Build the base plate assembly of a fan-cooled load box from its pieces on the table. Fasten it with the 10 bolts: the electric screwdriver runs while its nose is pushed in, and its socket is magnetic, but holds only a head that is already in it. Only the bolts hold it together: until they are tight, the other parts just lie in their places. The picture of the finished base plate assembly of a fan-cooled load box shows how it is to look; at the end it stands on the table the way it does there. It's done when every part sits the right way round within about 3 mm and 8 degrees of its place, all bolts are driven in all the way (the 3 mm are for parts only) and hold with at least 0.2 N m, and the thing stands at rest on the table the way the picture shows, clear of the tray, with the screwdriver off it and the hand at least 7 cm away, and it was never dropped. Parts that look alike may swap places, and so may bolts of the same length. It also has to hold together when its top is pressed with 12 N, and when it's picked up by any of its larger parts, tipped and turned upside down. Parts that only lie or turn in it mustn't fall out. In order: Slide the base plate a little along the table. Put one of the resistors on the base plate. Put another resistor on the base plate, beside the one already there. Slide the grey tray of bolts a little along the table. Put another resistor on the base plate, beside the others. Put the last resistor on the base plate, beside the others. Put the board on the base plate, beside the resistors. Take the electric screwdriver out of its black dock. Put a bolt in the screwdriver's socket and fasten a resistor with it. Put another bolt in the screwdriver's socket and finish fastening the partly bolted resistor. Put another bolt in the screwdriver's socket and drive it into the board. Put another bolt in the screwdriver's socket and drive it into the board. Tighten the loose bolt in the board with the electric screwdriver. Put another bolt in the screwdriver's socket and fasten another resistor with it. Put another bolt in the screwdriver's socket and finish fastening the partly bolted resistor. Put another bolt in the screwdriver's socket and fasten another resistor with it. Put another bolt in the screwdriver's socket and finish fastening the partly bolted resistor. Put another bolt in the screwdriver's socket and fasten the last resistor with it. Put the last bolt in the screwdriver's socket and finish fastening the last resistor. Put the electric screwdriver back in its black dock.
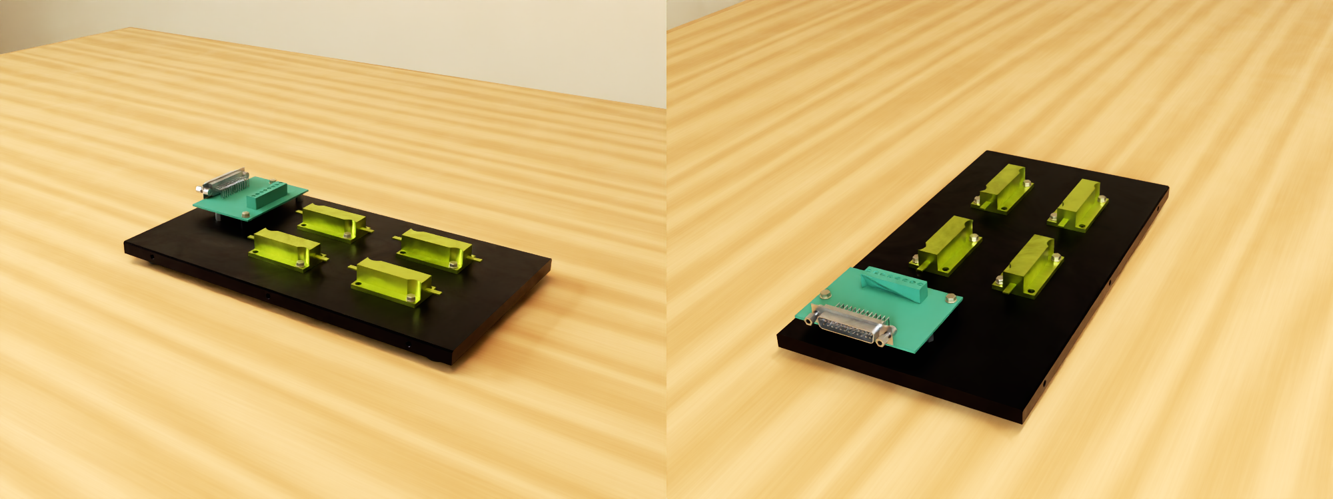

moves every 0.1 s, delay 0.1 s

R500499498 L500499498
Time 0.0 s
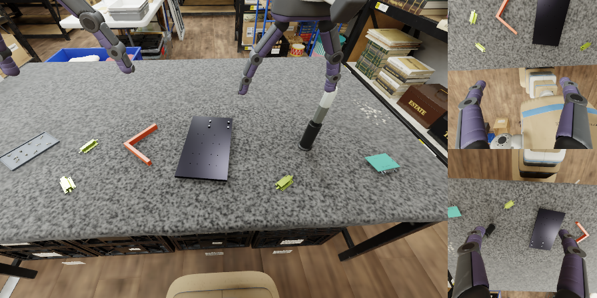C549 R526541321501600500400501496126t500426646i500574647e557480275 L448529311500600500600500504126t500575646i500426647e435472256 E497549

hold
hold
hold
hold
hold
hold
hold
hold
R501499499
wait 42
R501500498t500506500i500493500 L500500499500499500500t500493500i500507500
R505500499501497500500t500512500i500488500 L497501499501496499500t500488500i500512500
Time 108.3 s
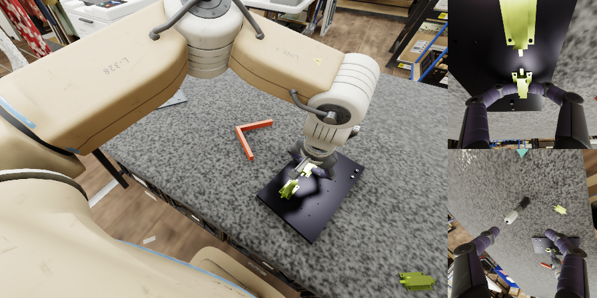C551 R625537255519594529414530459080t500451646i500548646e607485184 L558610321525594522431501573015t500517630i500486631e492524318 E533551

hold
Lt500497499
Li500505498
hold
Lt500497499
Li500506497
L498497500
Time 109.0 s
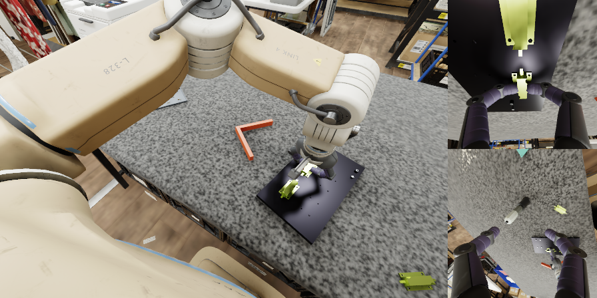C551 R625537255519594529414530459080t500451646i500548646e607485184 L558611321524594522431501573010t500514629i500487630e492524318 E533551

L499496500
L499495500
L499495500i500506498
L499495500
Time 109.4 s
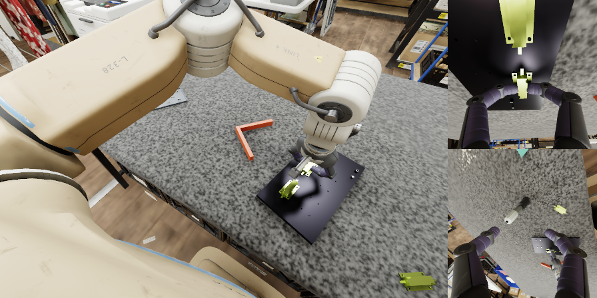C551 R625537255519594529414530459080t500451646i500548646e607485184 L558609321525594522431501573009t500514629i500488630e492523318 E533551

L499495500
L499496500
hold
hold
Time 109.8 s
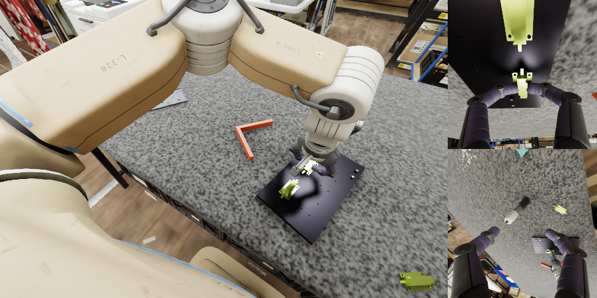C551 R625537255519594529414530459080t500451646i500548646e607485184 L559608321525594522431501573009t500514629i500488630e492522318 E533551

hold
hold
hold
hold
hold
hold
hold
hold
hold
hold
Li500506497
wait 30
L499499498501500500500
L499501498
L499502498501500501500
L498501499
L498500499
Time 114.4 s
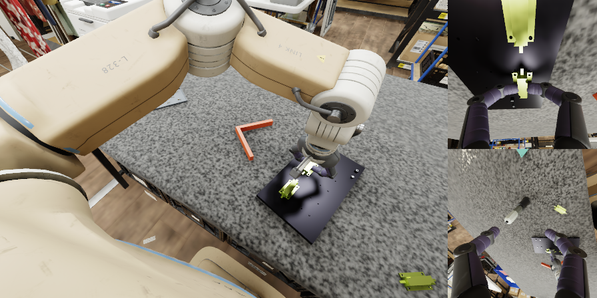C551 R625537255519594529414530459080t500451646i500548646e607485184 L559609321524594523431500573009t500514629i500488630e493523317 E533551

hold
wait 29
L498500500
hold
L498501500
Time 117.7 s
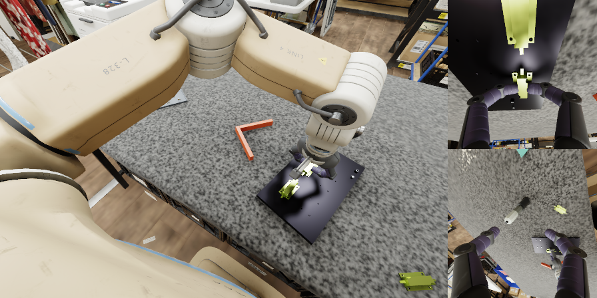C551 R625537255519594529414530459080t500451646i500548646e607485184 L559610321524594523431499573009t500514629i500488630e493523317 E533551

L499501499
L499501499
L499501499
L498502499
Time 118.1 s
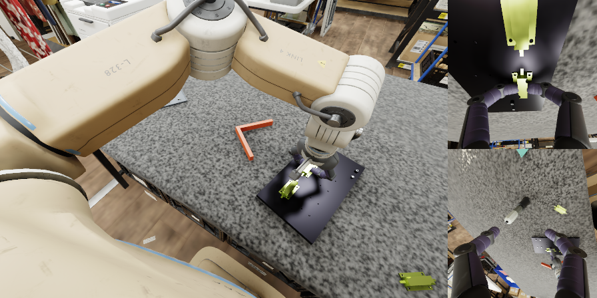C551 R625537255519594529414530459080t500451646i500548646e607485184 L559611320524594523431499573009t500514629i500488630e493524317 E533551

L498503499
L498498500
Li500505498
Lt500497499i500505498
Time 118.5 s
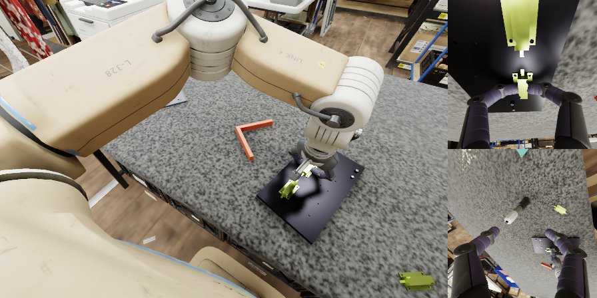C551 R625537255519594529414530459080t500451646i500548646e607485184 L559611320524594523431499573008t500514629i500489630e493524317 E533551

Lt500496499
hold
Li500506497
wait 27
Lt500498499i500504498
Lt500499500i500501500
Lt500501500i500499500
Lt500504500i500496500
Lt500506500i500494500
hold
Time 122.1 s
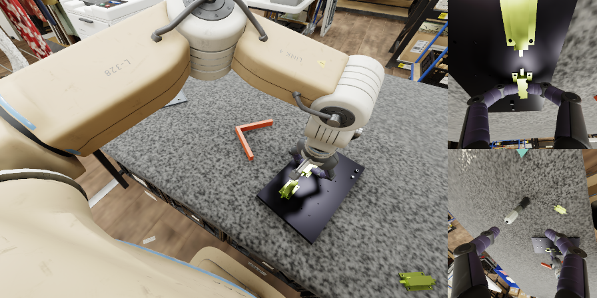C551 R625537255519594529414530459080t500451646i500548646e607485184 L558611321524594523431499573010t500514630i500487630e493524317 E533551

hold
hold
L499498499
L499495499
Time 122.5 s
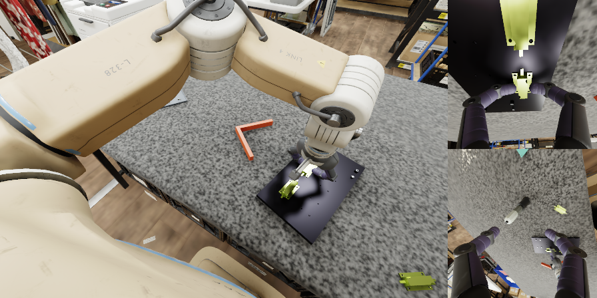C551 R625537255519594529414530459080t500451646i500548646e607485184 L558611321523594523431499573019t500519630i500483630e493524317 E533551

L499491499
L498486500
L498482500
L498484500
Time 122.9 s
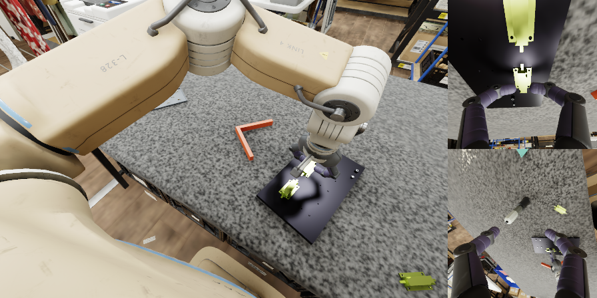C551 R625537255519594529414530459080t500451646i500548646e607485184 L558607320524594523431499573020t500519630i500483630e492522317 E533551

L498488499
L499493500
hold
hold
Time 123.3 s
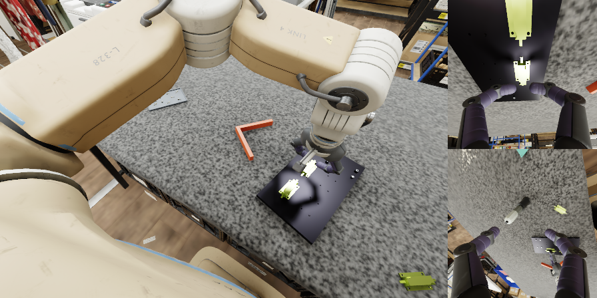C551 R625537255519594529414530459080t500451646i500548646e607485184 L558603321524594523431499573020t500519630i500483630e492519317 E533551

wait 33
Lt500502503i500496503
Lt500515512i500484512
Lt500533517i500464517
Lt500546512i500455512
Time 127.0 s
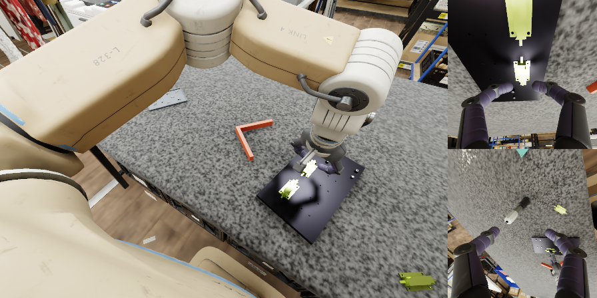C551 R625537255519594529414530459080t500451646i500548646e607485184 L558603321524594523431499573040t500529639i500472639e492519317 E533551

Lt500537504i500462504
Lt500522499i500477499
Lt500508498
hold
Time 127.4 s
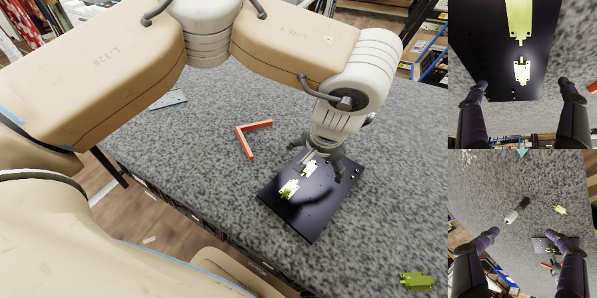C551 R625537255519594529414530459080t500451646i500548646e607485184 L558603321523594523431499573126t500573647i500427647e492519317 E533551

hold
hold
hold
hold
L498497499
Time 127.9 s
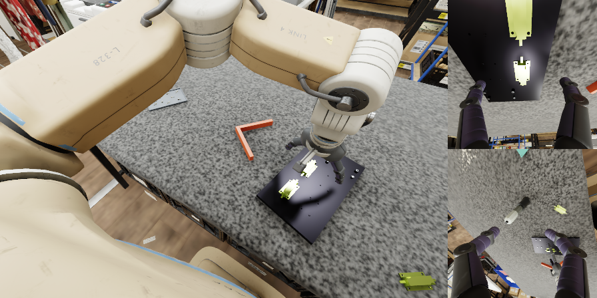C551 R625537255519594529414530459080t500451646i500548646e607485184 L558603321524594523431499573126t500574646i500425647e492519317 E533551

L498494500500501500500t500498500i500503500
L496490501500504501500t500494500i500506500
L494488502502507502500t500492500i500507499
L489488504504513505500t500488500i500511499
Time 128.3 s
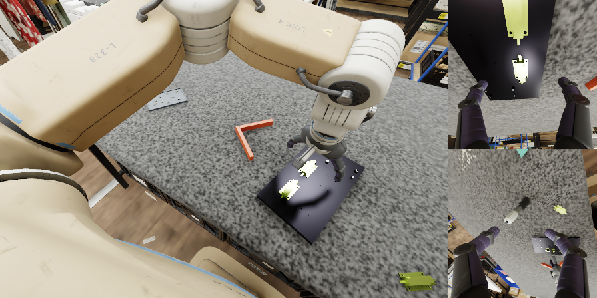C551 R625537255519594529414530459080t500451646i500548646e607485184 L558600321523595523434498575122t500570646i500431647e491518317 E533551

L484488506505519507500t500490500i500511500
L479489508506526510500t500492500i500512500
L475492510507532512500t500495500i500512500
L473495512507535513500t500495500i500512500e485485505
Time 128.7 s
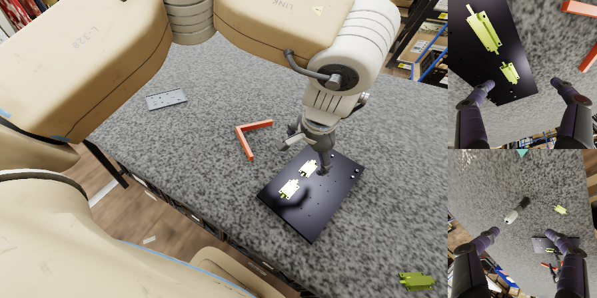C551 R625537255519594529414530459080t500451646i500548646e607485184 L551596324520595524462485591096t500557646i500445647e487512319 E533551

L471495513506537513500t500494500i500512500
L471496513505538514500t500493500i500512500
L471497512505538514500t500492500i500512500
L470496513505539513500t500492500i500512500
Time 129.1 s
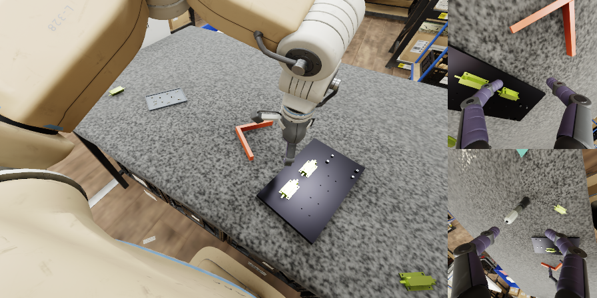C551 R625537255519594529414530459080t500451646i500548646e607485184 L539595329514596523520474595073t500549646i500459647e480506321 E533551

L471496512503538512500t500492500i500512500e482487504
L470496512502539513500t500492500i500505500
L471496513502539512500t500489500i500505500
L471497514501540511500t500488500i500504500
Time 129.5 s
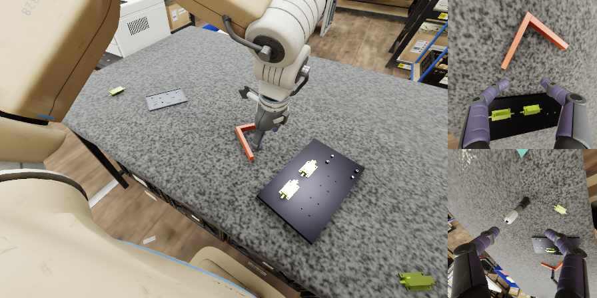C551 R625537255519594529414530459080t500451646i500548646e607485184 L526594335510597521571478567052t500539646i500470647e471501324 E533551

L471497513500540511500t500499500i500502500
L470496513500541510500t500497499i500509498e479498507
L471495513499540509500t500494498i500512497e477502509
L470496513498540509500e475505511
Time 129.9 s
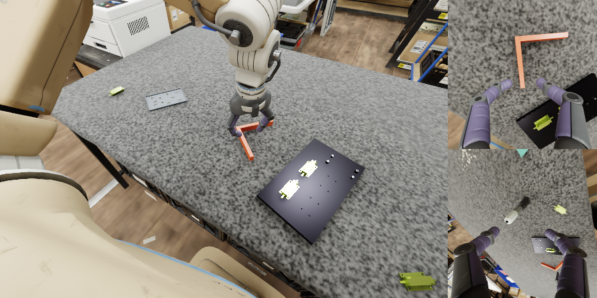C551 R625537255518594529414530459080t500451646i500548646e607485184 L514593341507598517599491514038t500532646i500477646e462498326 E533551

L470496512498540508500t500495499i500505499e475507511
L469497512498541506500t500500501i500491502
L470498513497540505500e474508510
L471497514497540505500i500492502
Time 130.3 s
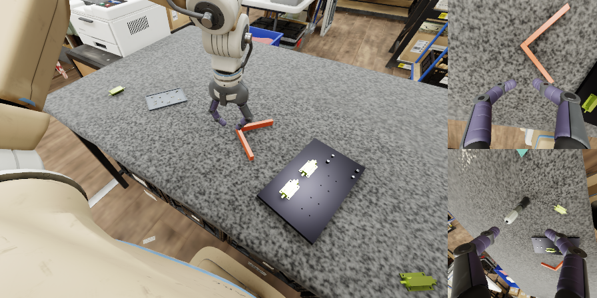C551 R625537255518594529414530459080t500451646i500548646e607485184 L501591347505599511590500457030t500526645i500479645e450499330 E533551

L472496514497539504500t500500501e479508506
L476496511497534503500
L480497508497528502500
L486498505498520501500
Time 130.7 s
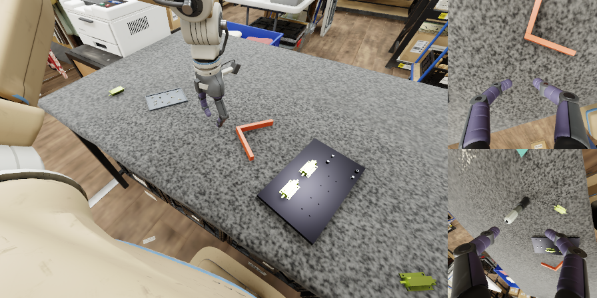C551 R625537255519594529414530459080t500451646i500548646e607485183 L491591352504600504556501417035t500527646i500474647e440502333 E533551

L490499503499513500500
L494498501500507500500
hold
hold
